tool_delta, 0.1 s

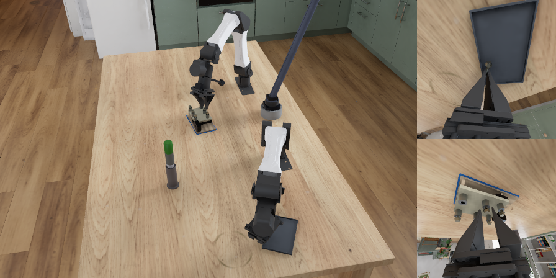R -53 996 1576, -21 91 -35, 84 -1 -54, 22. L 160 1034 859, -2 100 3, 80 4 -60, 4. Camera 1064, -2 60 80, 100 4 0

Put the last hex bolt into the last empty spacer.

R500500500500500500506 L505486483505501495496
